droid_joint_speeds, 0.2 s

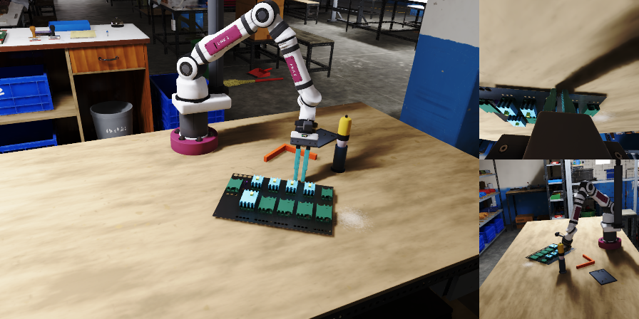R joints -46 48 105 -65 42 -61, 368 215 19, 38 -29 -88, 60 80 0, 11. Camera 1222 -380 621, -80 37 -47, 41 91 2

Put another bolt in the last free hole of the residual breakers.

[-0.05, 0.02, 0.03, -0.17, 0.03, 0.22, 0.86]
